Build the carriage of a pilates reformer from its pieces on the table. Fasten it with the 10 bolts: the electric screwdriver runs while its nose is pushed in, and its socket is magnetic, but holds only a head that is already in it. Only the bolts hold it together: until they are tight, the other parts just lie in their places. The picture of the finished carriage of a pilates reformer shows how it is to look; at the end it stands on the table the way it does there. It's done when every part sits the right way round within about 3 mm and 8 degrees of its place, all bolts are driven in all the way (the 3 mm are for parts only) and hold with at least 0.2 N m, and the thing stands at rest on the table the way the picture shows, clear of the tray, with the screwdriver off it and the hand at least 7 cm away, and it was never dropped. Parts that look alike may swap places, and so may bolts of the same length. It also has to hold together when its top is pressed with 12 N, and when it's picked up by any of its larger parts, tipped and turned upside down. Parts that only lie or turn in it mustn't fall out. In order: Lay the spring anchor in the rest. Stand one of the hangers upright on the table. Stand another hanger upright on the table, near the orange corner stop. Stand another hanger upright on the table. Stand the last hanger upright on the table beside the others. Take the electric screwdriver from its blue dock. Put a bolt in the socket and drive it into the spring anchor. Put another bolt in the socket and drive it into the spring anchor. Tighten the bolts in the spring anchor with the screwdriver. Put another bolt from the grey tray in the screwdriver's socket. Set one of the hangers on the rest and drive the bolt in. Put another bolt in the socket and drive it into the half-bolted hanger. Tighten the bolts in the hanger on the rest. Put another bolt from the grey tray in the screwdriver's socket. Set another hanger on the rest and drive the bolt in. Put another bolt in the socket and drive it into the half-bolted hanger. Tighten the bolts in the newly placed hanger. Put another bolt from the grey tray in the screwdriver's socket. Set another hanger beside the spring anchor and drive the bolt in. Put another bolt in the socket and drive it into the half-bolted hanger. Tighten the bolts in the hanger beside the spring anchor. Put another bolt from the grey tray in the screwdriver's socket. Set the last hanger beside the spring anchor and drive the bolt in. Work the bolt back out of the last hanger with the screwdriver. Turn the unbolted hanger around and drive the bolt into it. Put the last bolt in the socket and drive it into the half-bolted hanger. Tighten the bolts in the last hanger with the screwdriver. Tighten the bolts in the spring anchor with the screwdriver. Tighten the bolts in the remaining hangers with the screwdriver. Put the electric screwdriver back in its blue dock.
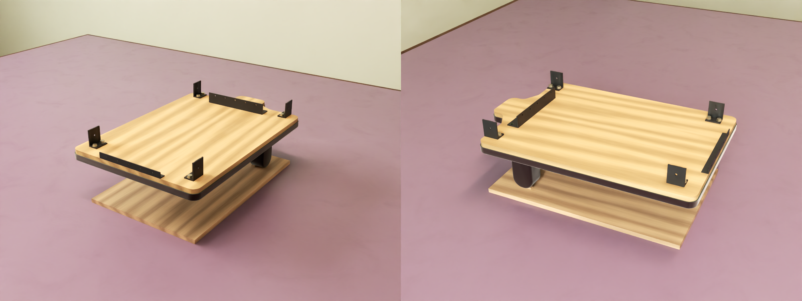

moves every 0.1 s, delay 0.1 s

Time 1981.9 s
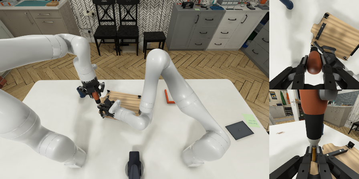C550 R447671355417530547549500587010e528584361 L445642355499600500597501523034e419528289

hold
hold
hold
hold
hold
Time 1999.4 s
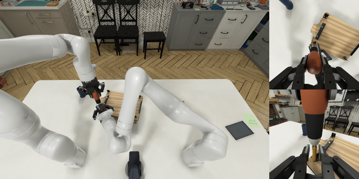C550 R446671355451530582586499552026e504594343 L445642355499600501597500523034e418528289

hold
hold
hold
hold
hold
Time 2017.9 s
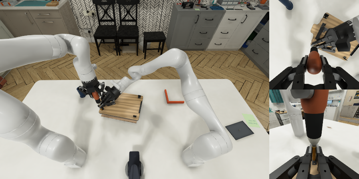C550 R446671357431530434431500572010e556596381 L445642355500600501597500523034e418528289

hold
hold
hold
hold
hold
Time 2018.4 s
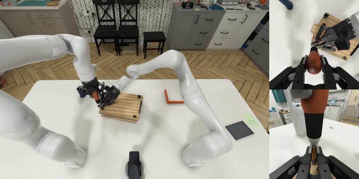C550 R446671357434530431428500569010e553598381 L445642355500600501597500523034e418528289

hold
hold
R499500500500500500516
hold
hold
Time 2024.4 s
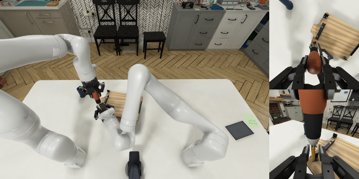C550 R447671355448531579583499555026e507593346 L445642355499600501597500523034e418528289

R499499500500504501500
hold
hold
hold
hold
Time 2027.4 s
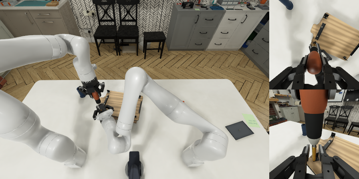C550 R446671355451530582586499551026e504593342 L445642355499600501597500523034e418528289

hold
hold
hold
hold
hold
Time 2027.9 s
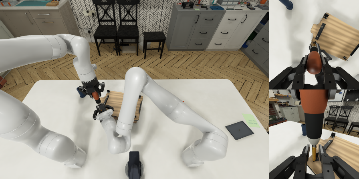C550 R446671355451530582586499551026e504593342 L445642355499600501597500523034e418528289

hold
hold
hold
hold
hold
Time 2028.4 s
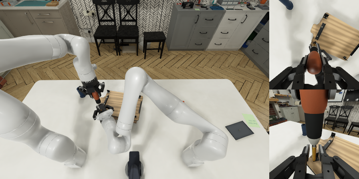C550 R446671355451530582586499551026e504593342 L445642355499600501597500523034e418528289

hold
hold
hold
hold
hold
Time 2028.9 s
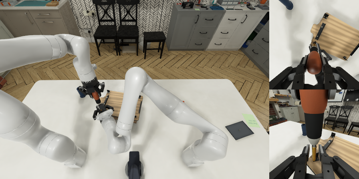C550 R446671355451530582586499551026e504593342 L445642355499600501597500523034e418528289

hold
hold
hold
hold
hold
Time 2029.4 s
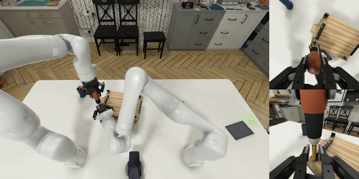C550 R446671355451530582586499551026e504593342 L445642355499600501597500523034e418528289

hold
hold
hold
hold
hold
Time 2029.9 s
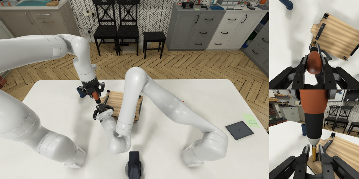C550 R446671355451530582586499551026e504593342 L445642355499600501597500523034e418528289

hold
hold
hold
hold
hold
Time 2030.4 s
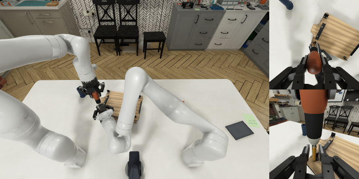C550 R446671355451530582586499551026e504593342 L445642355499600501597500523034e418528289

hold
hold
hold
hold
hold
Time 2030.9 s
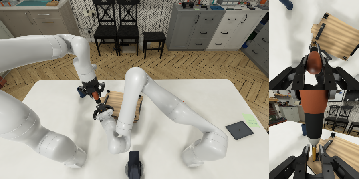C550 R446671355451530582586499551026e504593342 L445642355499600501597500523034e418528289

hold
hold
hold
hold
hold
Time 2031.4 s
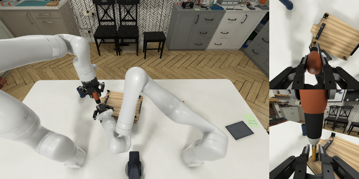C550 R446671355451530582586499551026e504593342 L445642355499600501597500523034e418528289

hold
hold
hold
hold
hold
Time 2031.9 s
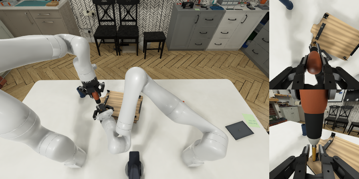C550 R446671355451530582586499551026e504593342 L445642355499600501597500523034e418528289

hold
hold
hold
hold
hold
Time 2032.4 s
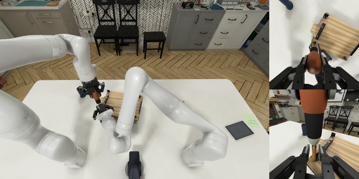C550 R446671355451530582586499551026e504593342 L445642355499600501597500523034e418528289

hold
hold
hold
hold
hold
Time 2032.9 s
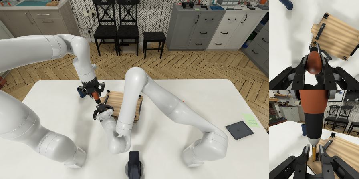C550 R446671355451530582586499551026e504593342 L445642355499600501597500523034e418528289

hold
hold
hold
hold
hold
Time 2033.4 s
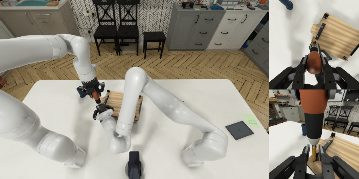C550 R446671355451530582586499551026e504593342 L445642355499600501597500523034e418528289

hold
hold
hold
hold
hold
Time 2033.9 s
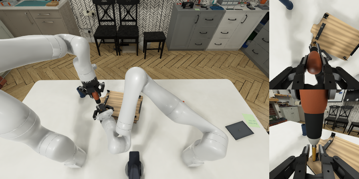C550 R446671355451530582586499551026e504593342 L445642355499600501597500523034e418528289

hold
hold
hold
hold
hold
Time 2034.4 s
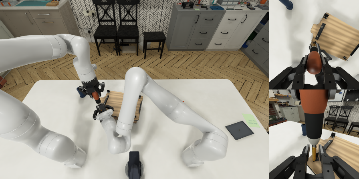C550 R446671355451530582586499551026e504593342 L445642355499600501597500523034e418528289

hold
hold
hold
hold
hold
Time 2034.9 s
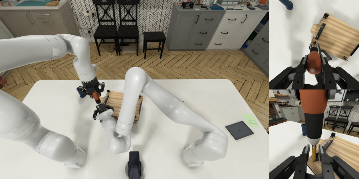C550 R446671355451530582586499551026e504593342 L445642355499600501597500523034e418528289

hold
hold
hold
hold
hold
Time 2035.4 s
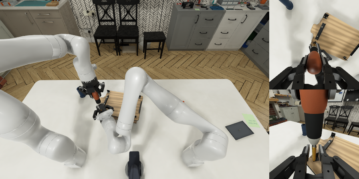C550 R446671355451530582586499551026e504593342 L445642355499600501597500523034e418528289

hold
hold
hold
hold
hold
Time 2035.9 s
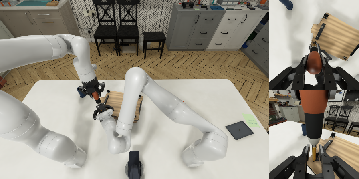C550 R446671355451530582586499551026e504593342 L445642355499600501597500523034e418528289

hold
hold
hold
hold
hold
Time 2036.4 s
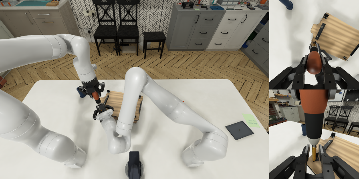C550 R446671355451530582586499551026e504593342 L445642355499600501597500523034e418528289

L500499500
L500498500
hold
hold
hold
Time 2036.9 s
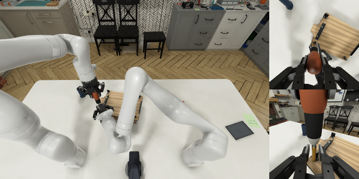C550 R447671355451530582586499551026e504593342 L445642355500600501597500523034e418528289

hold
hold
hold
hold
hold
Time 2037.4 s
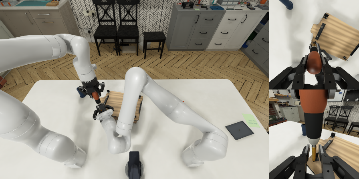C550 R447671355451530582586499551026e504593342 L445642355500600501597500523034e418528289

L501499500
R500500500500500500474
Re500496497
hold
R500500500e500494495
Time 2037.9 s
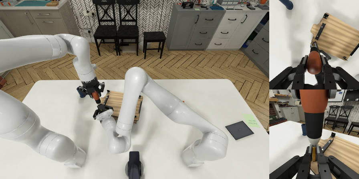C550 R446671355451530582586500551010e504593342 L445642355499600501597500523034e418528289

hold
R500500500500497500500
R500500500500493500500
R500499500500489500500
R500500500500486499500
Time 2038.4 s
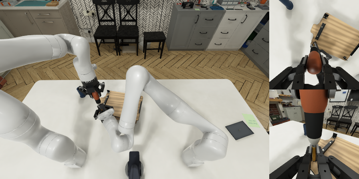C550 R446671355447530579583500555010e505590342 L445642355499600501597500523034e418528289

R500500500500483499500
R500500500500483499500e527490523
R500500500500483499500
R500500500500483500500
R500500500500484499500
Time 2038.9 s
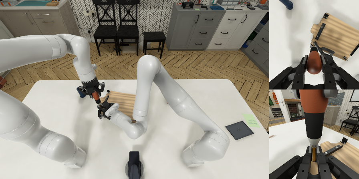C550 R446671355424530557560500580010e518586353 L445642355499600501597500523034e418528289

R501500500500485499500
R501500500500485499500
R501500501500485499500
R501500501500485499500
R500500501500485499500
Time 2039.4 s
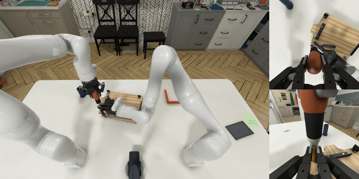C550 R446671355410530533534500594010e536582364 L445642355499600501597500523034e418528289

R500500501501485500500
R501499501501486500500
R501499501500487500500
R501499501500487500500
R501499501500487500500
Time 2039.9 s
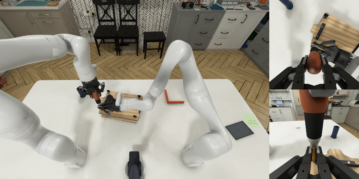C550 R446671355405530508508500600010e554581373 L445642355500600501597500523034e418528289

R501499501501488500500
R501499500501490500500
R500499501500491500500
R500499501500492500500e517509508
R500499501501492500500
